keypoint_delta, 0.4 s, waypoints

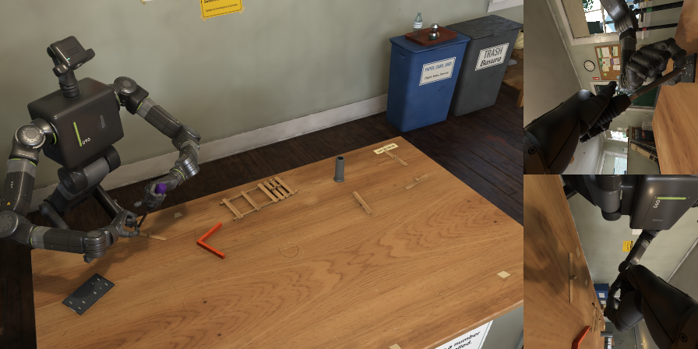R -490 1122 1226, 68 59 44, -36 -26 89, 0, tips 17 40 106, 19 52 108, 7 45 62, -10 43 56, -22 42 51. L -403 1002 1165, 4 40 -92, 85 46 24, 0, tips 64 -97 79, 21 -34 81, 5 -28 68, -11 -27 64, -29 -45 75. Base. Camera 2001, -3 59 80, 100 5 0

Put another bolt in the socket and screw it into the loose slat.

R509505485486489535481487531t500512495i504483483m500500500r500500500l501499501 L507505501469483491469482497t500501501i500500497m500499497r500499497l500500499 B500500500
